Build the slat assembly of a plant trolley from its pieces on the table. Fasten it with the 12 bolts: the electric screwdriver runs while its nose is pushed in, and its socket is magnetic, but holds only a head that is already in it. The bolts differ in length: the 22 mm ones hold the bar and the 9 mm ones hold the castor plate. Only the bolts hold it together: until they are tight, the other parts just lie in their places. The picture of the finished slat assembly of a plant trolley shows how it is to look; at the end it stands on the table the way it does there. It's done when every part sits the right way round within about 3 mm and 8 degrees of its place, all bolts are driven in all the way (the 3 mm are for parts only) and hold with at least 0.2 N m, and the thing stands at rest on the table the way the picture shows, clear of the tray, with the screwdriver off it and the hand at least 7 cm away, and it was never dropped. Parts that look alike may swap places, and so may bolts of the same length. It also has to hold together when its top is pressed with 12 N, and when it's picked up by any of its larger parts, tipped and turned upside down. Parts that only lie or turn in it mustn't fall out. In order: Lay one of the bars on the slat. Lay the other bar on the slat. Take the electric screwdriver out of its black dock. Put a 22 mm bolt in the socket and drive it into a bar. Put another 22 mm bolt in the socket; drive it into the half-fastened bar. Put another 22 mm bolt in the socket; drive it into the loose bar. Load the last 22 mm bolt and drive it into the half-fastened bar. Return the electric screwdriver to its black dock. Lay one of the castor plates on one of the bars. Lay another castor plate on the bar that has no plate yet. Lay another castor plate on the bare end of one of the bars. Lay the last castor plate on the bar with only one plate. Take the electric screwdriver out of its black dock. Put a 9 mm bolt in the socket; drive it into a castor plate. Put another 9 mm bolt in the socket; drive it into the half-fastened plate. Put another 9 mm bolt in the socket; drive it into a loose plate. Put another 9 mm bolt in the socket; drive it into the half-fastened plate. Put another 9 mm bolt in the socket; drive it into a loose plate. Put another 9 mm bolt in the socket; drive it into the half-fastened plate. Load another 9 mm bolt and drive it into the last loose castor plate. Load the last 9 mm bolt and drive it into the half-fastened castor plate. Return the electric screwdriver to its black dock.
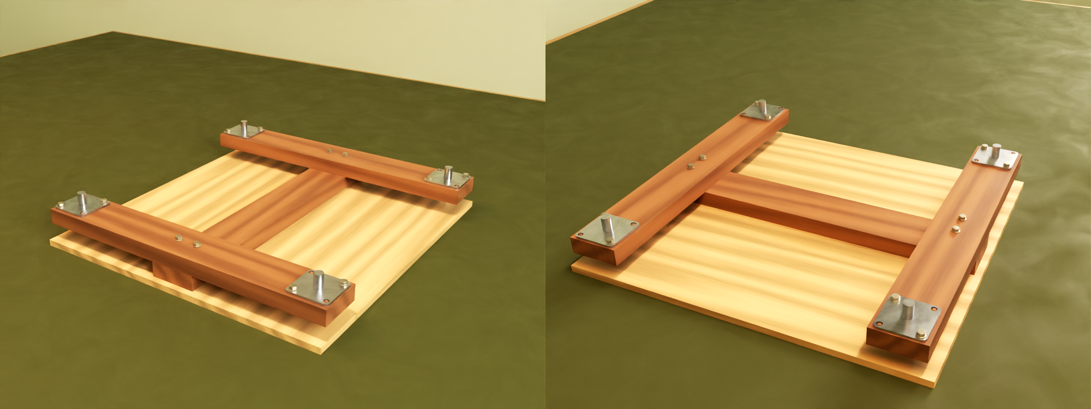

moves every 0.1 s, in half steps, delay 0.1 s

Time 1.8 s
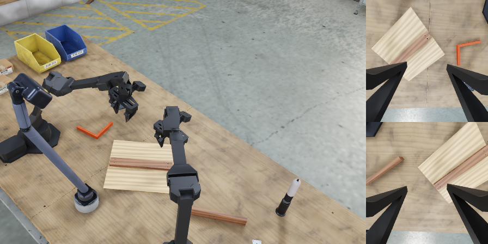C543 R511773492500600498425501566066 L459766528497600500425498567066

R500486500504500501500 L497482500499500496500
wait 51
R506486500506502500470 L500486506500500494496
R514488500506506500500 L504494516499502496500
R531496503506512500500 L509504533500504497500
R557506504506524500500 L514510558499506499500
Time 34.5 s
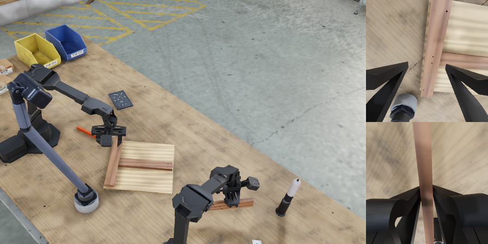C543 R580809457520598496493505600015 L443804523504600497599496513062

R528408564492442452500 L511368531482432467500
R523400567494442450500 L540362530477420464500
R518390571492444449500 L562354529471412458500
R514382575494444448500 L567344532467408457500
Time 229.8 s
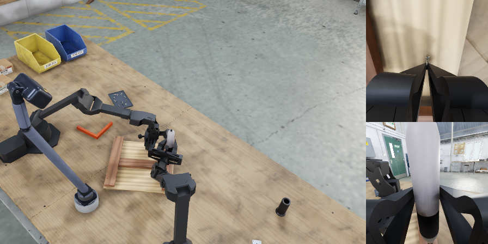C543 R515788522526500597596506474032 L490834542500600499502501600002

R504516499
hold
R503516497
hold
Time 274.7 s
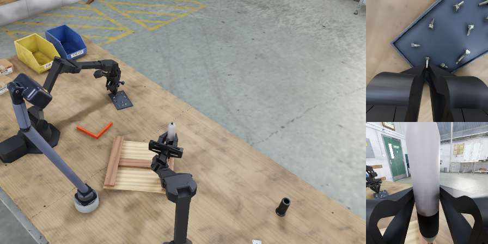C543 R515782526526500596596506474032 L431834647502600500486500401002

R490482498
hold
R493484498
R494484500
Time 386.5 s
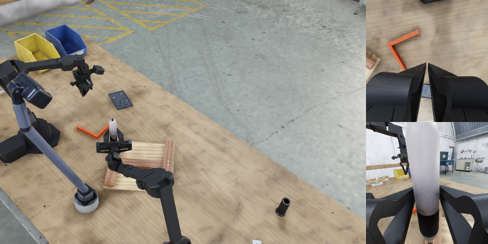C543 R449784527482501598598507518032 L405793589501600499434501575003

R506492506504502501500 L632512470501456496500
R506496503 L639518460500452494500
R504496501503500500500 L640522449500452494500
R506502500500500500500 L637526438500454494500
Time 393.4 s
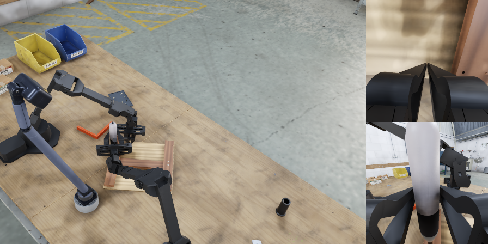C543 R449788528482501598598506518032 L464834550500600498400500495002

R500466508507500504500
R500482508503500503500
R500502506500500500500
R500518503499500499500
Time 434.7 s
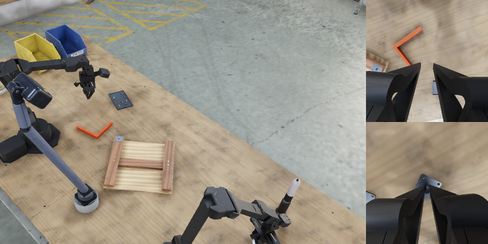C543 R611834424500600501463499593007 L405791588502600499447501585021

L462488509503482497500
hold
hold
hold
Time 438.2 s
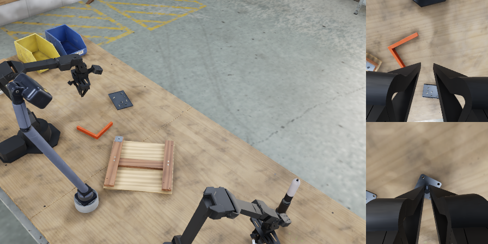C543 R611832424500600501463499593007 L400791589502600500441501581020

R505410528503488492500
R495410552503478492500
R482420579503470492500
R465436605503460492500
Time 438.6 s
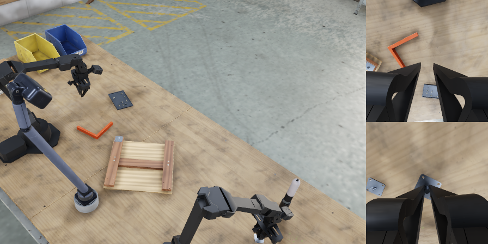C543 R610823427500600501459499591007 L400791589502600500441501581020

R450452624503450492500
R435460632504444493500
R424464632506442492500
R416464629506444492500
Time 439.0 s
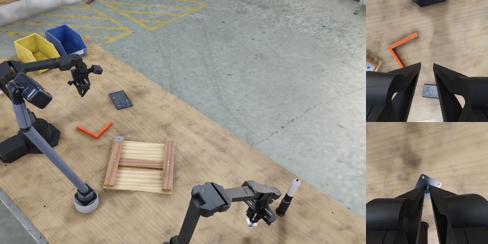C543 R602818444500600501438499579007 L400791589502600500441501581020

R409464624507444493500
R400464618506442494500
R393464611506442494500
R383466604507442496500
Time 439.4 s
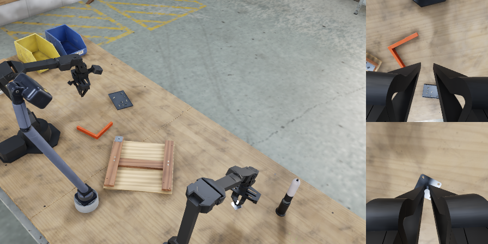C543 R587817462500600501417499556007 L400791589502600500441501581020

R377468597509442495500
R371468585509444495500
R368466574509444495500
R364464564509442497500
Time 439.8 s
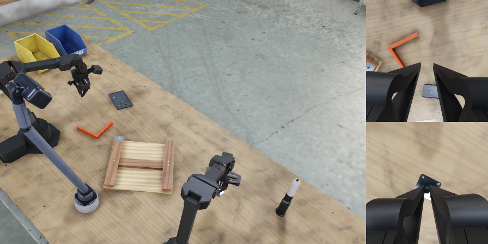C543 R564815478500600501403499524007 L400791589502600500441501581020

R362464555509442497500
R358468548509444497500
R354472541510444499500
R351474530510444499500
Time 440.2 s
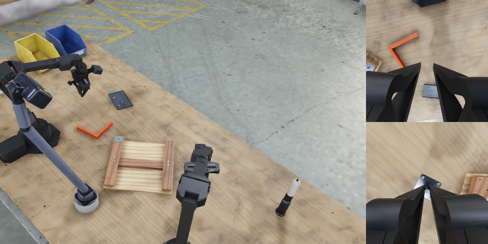C543 R545814484499600501400499496007 L400791589502600500441501581020

R358482520508446500500
R374498510506454500500
R398516501503464500500
R428530497500474500500
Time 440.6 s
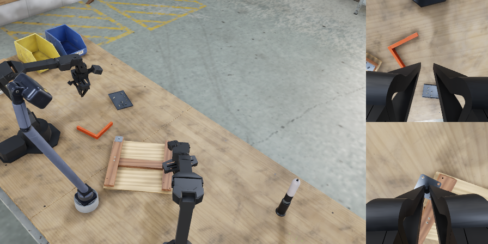C543 R522814487499600502406499467007 L400791589502600500441501581020

R455536496
R475532500
R489524503
R493516504503498500500
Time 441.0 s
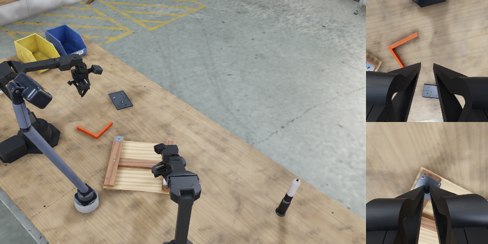C543 R513820486499600501410499457007 L400791589502600500441501581020

hold
hold
hold
hold
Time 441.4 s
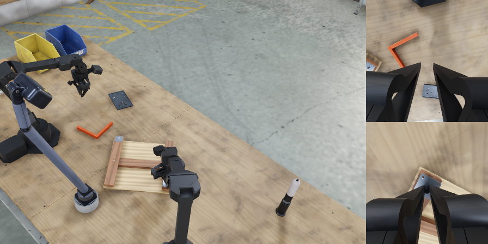C543 R512822486499600501410499456007 L400791589502600500441501581020

hold
hold
hold
hold
R497496503
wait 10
R499496504
R500498503503500500500
R500500503
R503502503503502500500
R504504501
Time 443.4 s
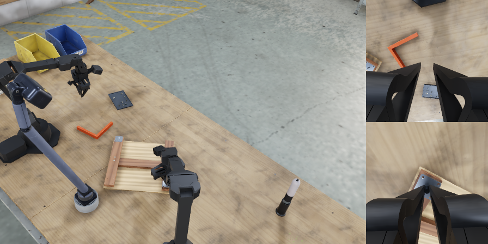C543 R512823486499600501410499456007 L400791589502600500441501581020

R506504503500504500500
R506502503
R506502503
R506500503
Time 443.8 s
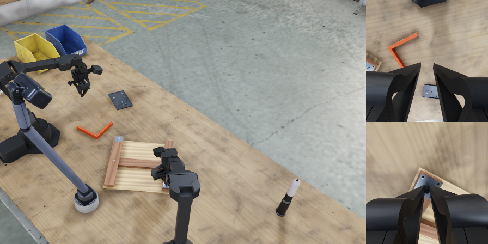C543 R512824486499600500410499457007 L400791589502600500441501581020

R504500504
R506500503
R504500501
R504500501
R504500501
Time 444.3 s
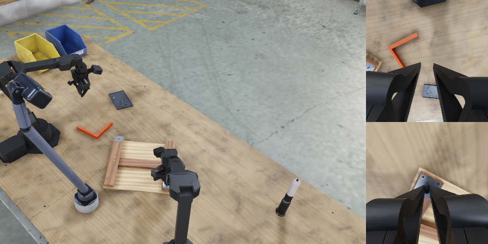C543 R512825486499600501410499457007 L400791589502600500441501581020

hold
hold
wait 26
R504498501501502499515
R504498501501502499513
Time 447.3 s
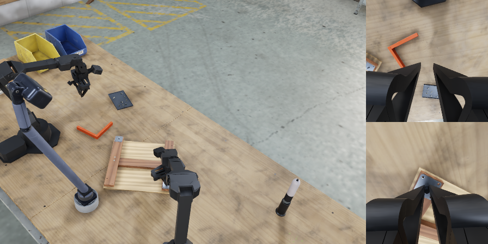C543 R512825486499600501410499457008 L400791589502600500441501581020

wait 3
R501488507504500501500
R498476513507500502500
R498466516508500503500
R498458516
R497444517
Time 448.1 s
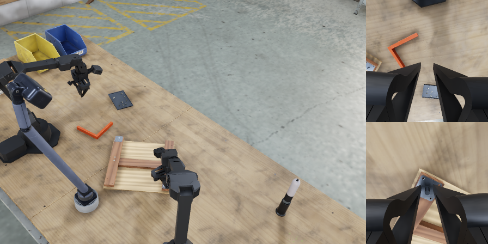C543 R513825486499600500409499458020 L400791589502600500441501581020

R497432517
R507418516510504502500
R520408515510508502534
R545406518510518502500
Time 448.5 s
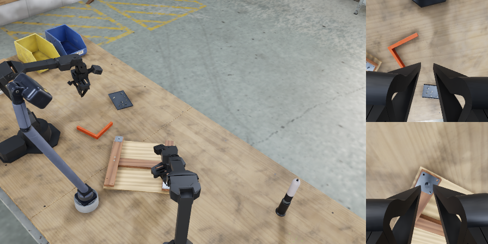C543 R512819486499600501409499458020 L400791589502600500441501581020

R570412521511528500500
R599426522511538500500
R621440519513546502500
R638448511513550499500
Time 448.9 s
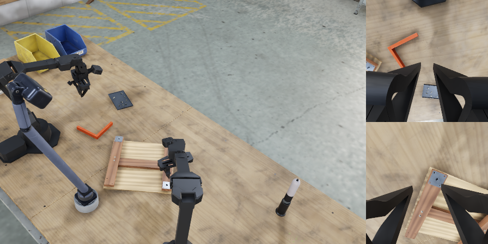C543 R521809488499600502405500468052 L400791589502600500441501581020

R647450503513554499500
R647452494513554499500
R649452487514554497500
R649452479514554497500
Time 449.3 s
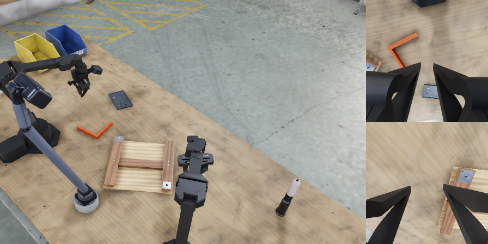C543 R546805487500600505400500500054 L400791589501600500441501581020

R643450470513554496500
R639448460513554496500
R637448452511554495500
R635456442510554496500
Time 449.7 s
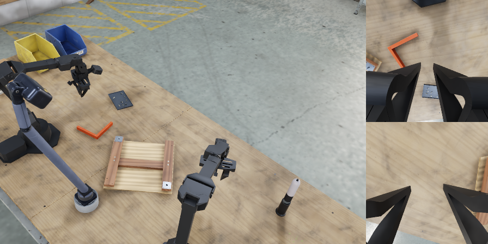C543 R566802482502600507403500526054 L400791589501600500441501581020

R634468435507554496500
R627478425506552497500
R620488417504552499500
R615498412503552500500
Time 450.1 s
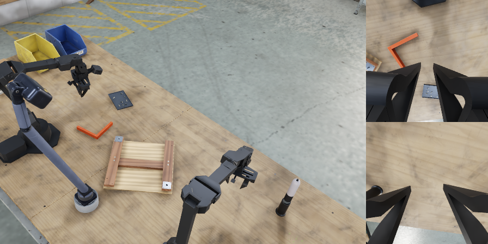C543 R586800471505600507415500553054 L400791589501600500441501581020

R609504406503552500500
R604508400501552499500
R600512396501552499500
R594512390501552499500
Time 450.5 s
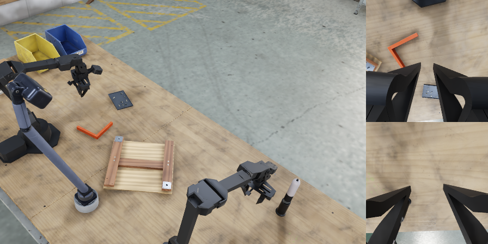C543 R605803454505600505436499577054 L400791589501600500441501581020

R588510384500552500500
R583508379500552500500
R573506374500552500500
R563504367501550499500
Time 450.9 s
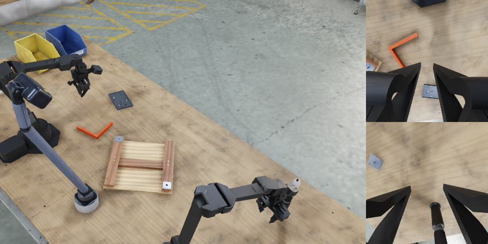C543 R617807435504600503460499592054 L400791589501600500441501581020

R552506361501550499500
R541512366500548500500
R528524376500546503500
R518534397500538503500
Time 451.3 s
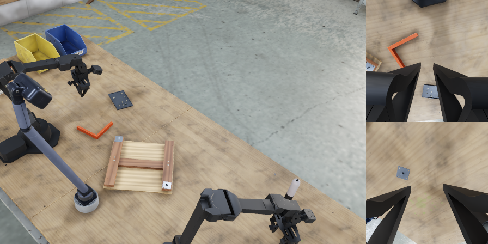C543 R624809416502600501483499599054 L400791589501600500441501581020

R511538417500530500500
R507540444500520500500
R506540466
R505532485
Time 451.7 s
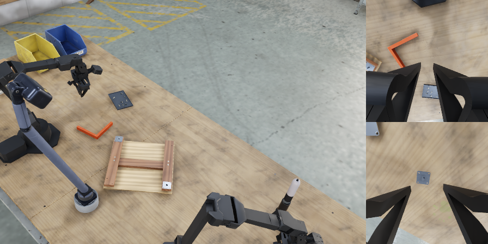C543 R626816401501600501501499600054 L400791589501600500441501581020

R504522493500504497500
R503510494
hold
hold
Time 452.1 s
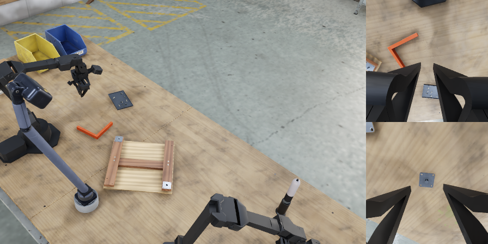C543 R626821399500600501503499600054 L400791589501600500441501581020

hold
hold
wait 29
R506492497500498497476
R510490496500488497500
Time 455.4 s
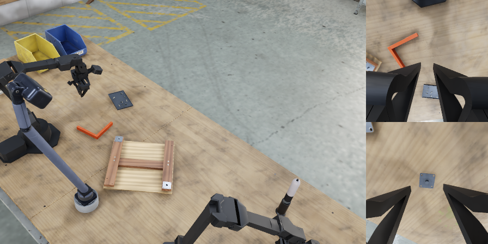C543 R626821399500600501503499600054 L400791589501600500441501581020

R511488497500472497500
R514488497500456497500
R517488497503438497500
R516492499503420500500
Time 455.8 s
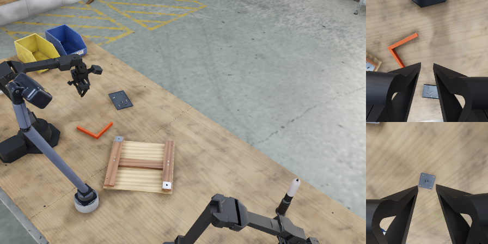C543 R626822399499600501485499599030 L400791589501600500441501581020

R516494499503408500500
R514494497504400501500
R514494497506398500500
R514494497507398502500
